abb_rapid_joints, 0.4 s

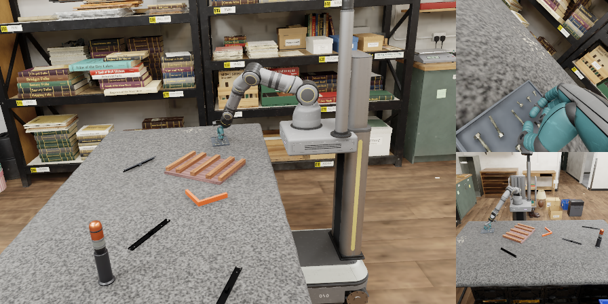R joints 8 64 -31 90 -4 4 64, 485 -324 13, 10 3 -99, 27 -96 0, 2, tips 15 29 90, 15 50 92, 5 37 62. Torso joints 572. Base. Camera 408 1757 743, 2 -93 -36, -100 0 -6
MoveAbsJ [8.3,63.8,-30.8,90.0,-4.1,3.7,64.0], vmax, fine, tool0;
g_MoveTo 2.2;
Set_thumb [14.8,28.7,90.2];
Set_index [15.1,50.3,91.5];
Set_middle [5.5,36.7,61.9];
Set_torso [572.2];
Set_base [0.0,0.0,0.0];

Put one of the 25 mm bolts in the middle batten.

MoveAbsJ [7.1,66.2,-31.6,87.4,-2.8,5.4,65.7], vmax, fine, tool0;
g_MoveTo 1.8;
Set_thumb [14.9,28.8,90.2];
Set_index [14.9,50.2,91.4];
Set_middle [5.5,36.9,62.0];
Set_base [0.0,-0.2,0.0];
